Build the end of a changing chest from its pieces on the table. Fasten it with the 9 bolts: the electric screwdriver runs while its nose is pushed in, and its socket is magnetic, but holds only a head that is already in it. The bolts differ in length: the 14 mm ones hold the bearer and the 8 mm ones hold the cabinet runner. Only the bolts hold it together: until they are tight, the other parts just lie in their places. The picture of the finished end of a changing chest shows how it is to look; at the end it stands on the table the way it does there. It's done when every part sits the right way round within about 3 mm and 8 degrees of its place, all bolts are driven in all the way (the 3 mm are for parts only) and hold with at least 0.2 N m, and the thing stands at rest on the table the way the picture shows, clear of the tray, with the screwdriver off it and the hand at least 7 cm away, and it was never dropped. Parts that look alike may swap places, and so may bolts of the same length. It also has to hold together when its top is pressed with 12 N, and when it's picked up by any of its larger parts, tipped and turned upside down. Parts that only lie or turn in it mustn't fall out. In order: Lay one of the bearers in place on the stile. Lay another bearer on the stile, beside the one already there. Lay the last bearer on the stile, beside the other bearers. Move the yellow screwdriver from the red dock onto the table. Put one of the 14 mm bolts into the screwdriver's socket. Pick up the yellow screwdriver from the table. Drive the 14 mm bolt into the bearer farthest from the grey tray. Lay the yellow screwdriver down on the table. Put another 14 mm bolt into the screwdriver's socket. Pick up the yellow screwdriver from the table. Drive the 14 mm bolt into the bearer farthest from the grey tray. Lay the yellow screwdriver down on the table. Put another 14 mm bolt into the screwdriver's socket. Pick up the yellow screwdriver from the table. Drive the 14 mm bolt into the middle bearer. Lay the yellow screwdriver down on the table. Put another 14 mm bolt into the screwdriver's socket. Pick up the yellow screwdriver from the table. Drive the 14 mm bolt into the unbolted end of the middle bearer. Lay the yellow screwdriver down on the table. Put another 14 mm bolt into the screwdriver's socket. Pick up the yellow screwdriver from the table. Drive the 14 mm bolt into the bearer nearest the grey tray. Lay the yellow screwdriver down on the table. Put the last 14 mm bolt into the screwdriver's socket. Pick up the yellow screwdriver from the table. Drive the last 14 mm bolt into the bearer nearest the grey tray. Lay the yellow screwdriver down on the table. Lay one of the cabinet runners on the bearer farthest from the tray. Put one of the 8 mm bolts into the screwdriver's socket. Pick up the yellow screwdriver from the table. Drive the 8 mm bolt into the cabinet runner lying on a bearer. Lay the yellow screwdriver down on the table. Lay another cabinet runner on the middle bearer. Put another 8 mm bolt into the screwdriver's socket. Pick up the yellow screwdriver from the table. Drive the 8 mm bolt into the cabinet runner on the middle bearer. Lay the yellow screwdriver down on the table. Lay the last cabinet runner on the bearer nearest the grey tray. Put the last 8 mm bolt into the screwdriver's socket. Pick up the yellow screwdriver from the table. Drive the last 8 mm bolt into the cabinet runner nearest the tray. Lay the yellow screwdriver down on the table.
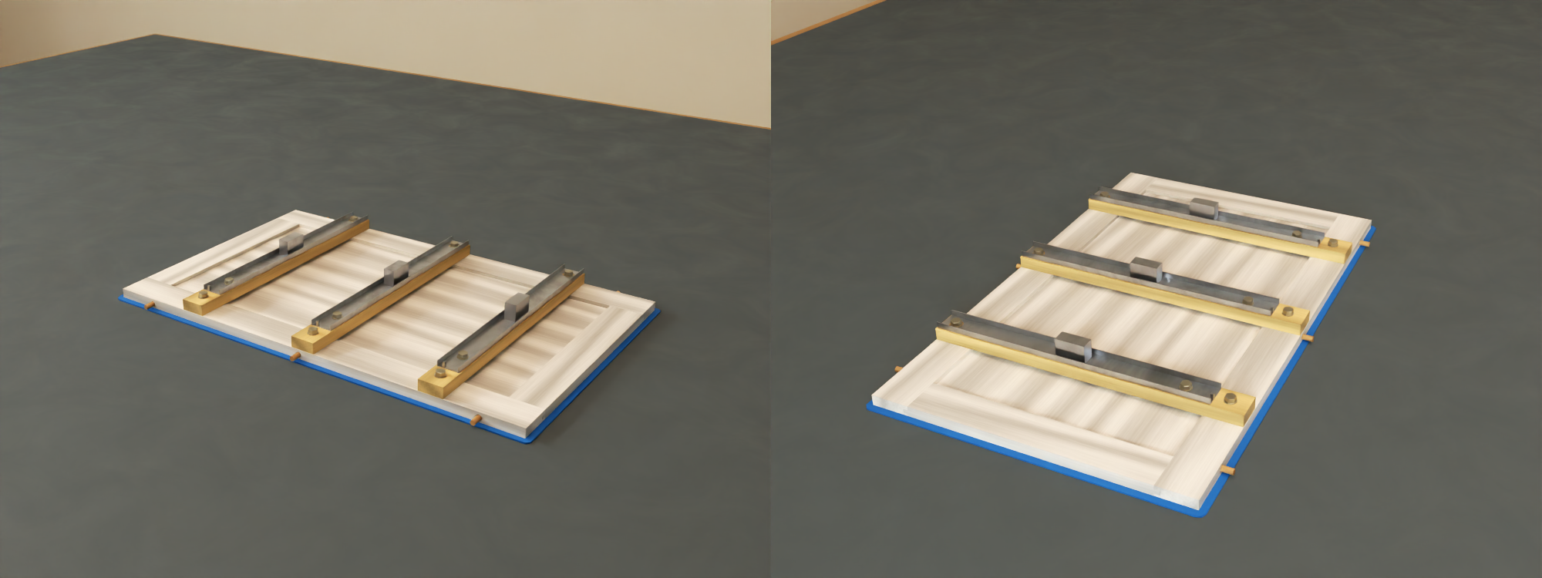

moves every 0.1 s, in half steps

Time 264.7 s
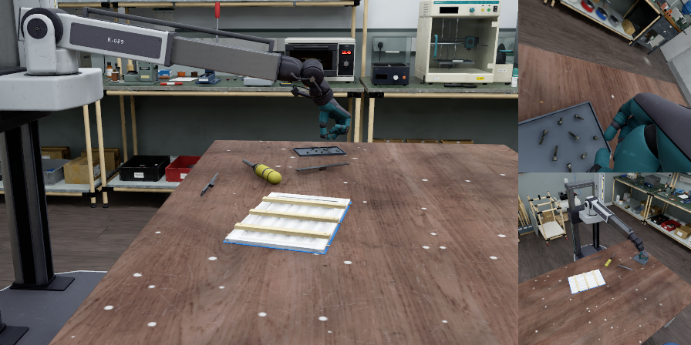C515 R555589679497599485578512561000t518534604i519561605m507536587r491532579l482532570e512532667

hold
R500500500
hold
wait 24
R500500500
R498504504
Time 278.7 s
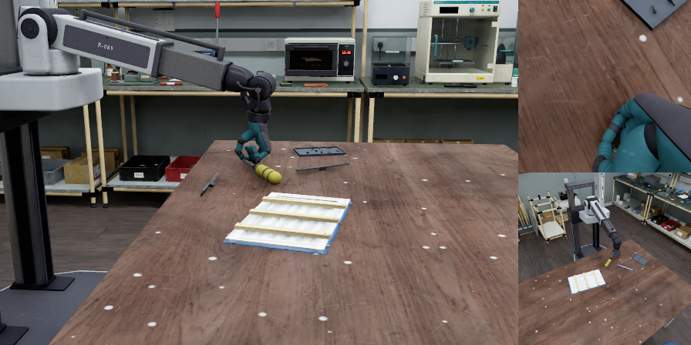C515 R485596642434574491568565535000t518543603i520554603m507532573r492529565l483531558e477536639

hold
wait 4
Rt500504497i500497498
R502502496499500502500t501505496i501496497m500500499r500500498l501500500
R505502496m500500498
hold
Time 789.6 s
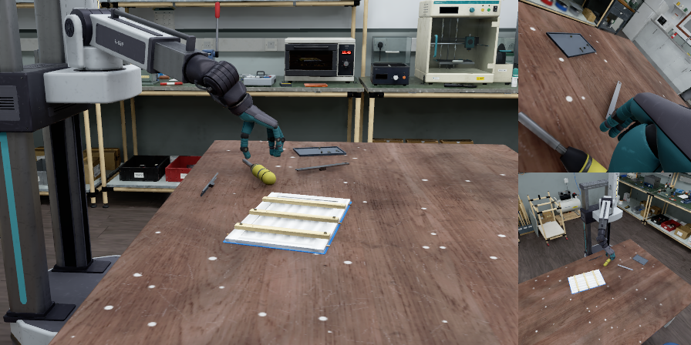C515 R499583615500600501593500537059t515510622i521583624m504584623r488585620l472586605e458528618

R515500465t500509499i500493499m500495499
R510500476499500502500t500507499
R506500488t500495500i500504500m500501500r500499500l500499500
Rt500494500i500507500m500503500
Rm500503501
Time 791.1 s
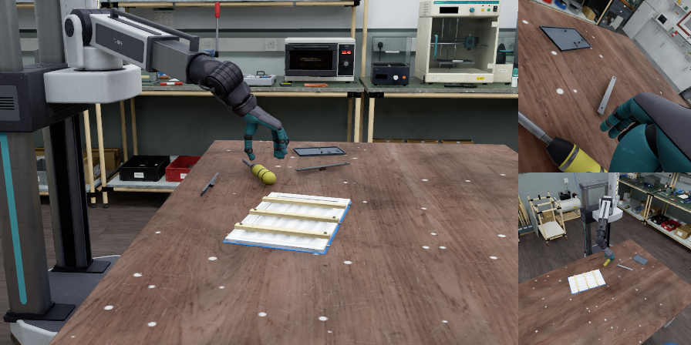C515 R501583609499600500593500537055t515513622i521583623m504583623r488584620l472585606e461528613

hold
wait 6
R500502500
R498510499500502500500
R496518498
R496530495501504498500
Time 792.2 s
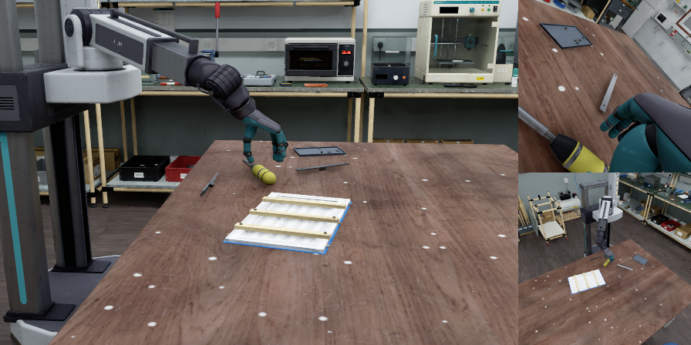C515 R501585609500600500593500536055t515513622i521583623m504583623r488584620l472585606e460530613

R494538495501506498500
R495538497
R498530499
R500522500
R502514501
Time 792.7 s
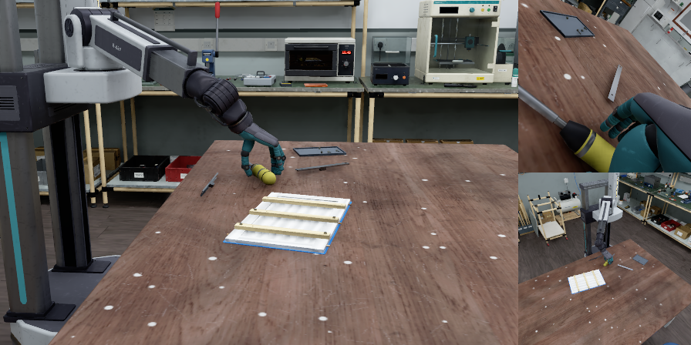C515 R500594608500600501594499534055t515513622i521583623m504583623r488584620l472585606e458537612

hold
hold
hold
hold
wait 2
Rt500502500i500496500m500497500r500498500l501498501
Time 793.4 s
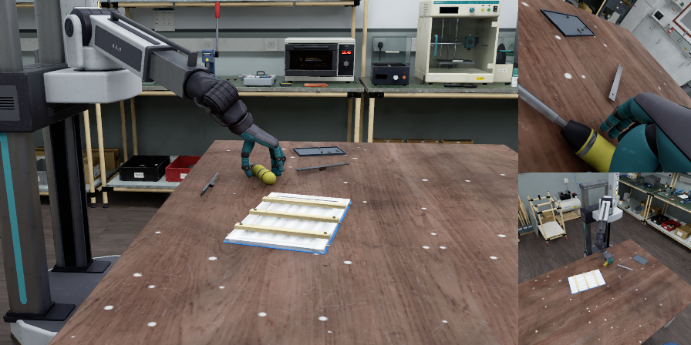C515 R500594608500600501594499534055t515513622i521583623m504583623r488584620l472585606e458538612

Rt500504500i500494500m500495500r500496500l501496501
Ri500494500m500495500l500496501
Rt500503500i500494500m500494500r500495500l500495501
Ri500495500m500494500r500495500l500495501
Rt500502500i500495500m500494500r500495500
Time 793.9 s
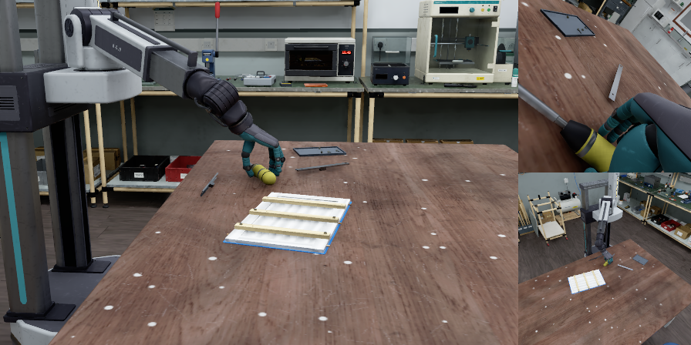C515 R500594608500600501594499534042t515517622i521574623m504574623r488577620l472578607e458538612

Ri500496500m500494500r500494500l500496501
Rt500503500i500496500m500494500r500494500l500495501
Rt500503500i500496500m500494500r500494500l500495500
Rt500504500i500496500m500494500r500494500l500495500
Rt499505500i500496500m500499499r500494500l500496500
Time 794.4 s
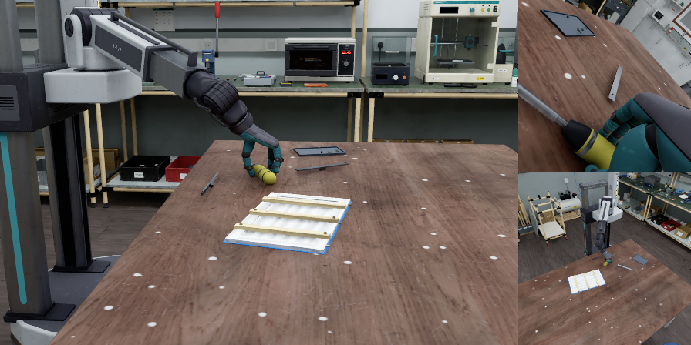C515 R500594608500600501594499534032t516520622i521568623m504567624r488568620l472571608e458538612

Ri500496500r500494500l500494500
Rt500501500i500498500m500498499r500494500l500494500
Rt500505499m500496500r500498499l500494500
Rt501511497i500496499m500495499r500496499
hold
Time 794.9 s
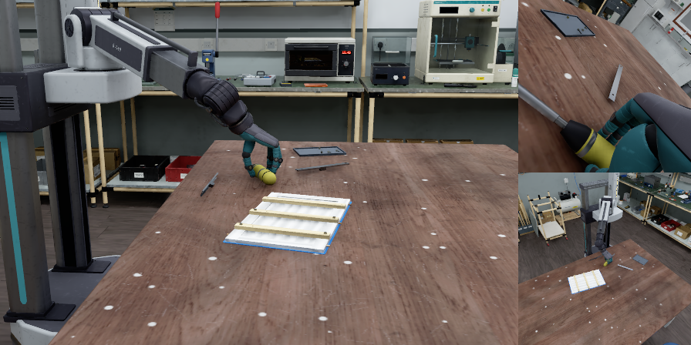C515 R500594608500600501594499534030t515521622i521567623m504566623r488566620l472563608e458538613

Rt501512498i500495499m500495499r500497499l500498500
Rt500511498
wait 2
Rt501519495i500491498m501493498r500497499
Rt503531489i499484496m501490496r500495499
Rt504539483i499480494m501487495r500494498
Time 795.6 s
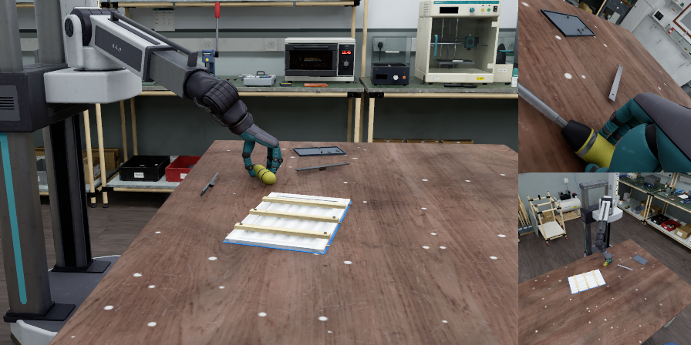C515 R500594608500600501594499534029t515522622i521566623m504566623r487566620l472562608e458538612

Rt504539483i499480494l501498500
Rt504539483i500479494m500486495r501494498
Rl501497500
Ri499478493l500499500
Rt503539482
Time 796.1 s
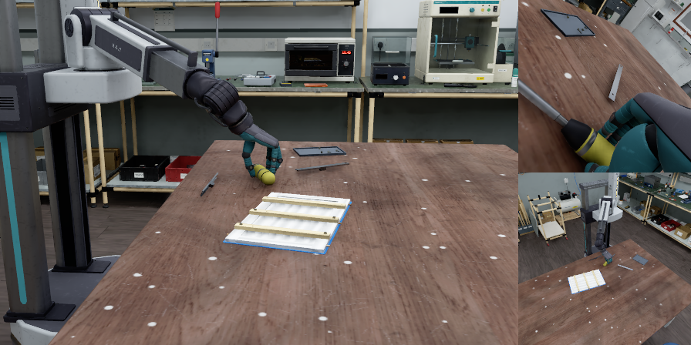C515 R500594608500600501594499534027t516523622i522565623m504565623r488565619l473561608e458538612

Rr500495499
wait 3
Rm501486494
Rr501494498
hold
Rl499500500
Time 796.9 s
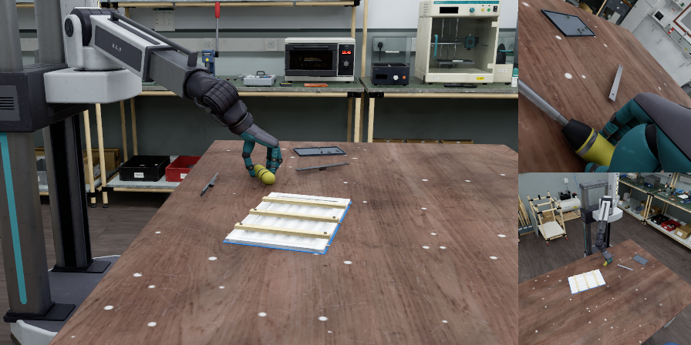C515 R500594608500600501594499534027t516523622i520565623m504565623r488564619l472561608e458538612

Rr501495499
hold
hold
Rl501500500
hold
Rt502539482
hold
Rl499500500
hold
hold
hold
Ri500479493l501500500
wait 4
R502496501
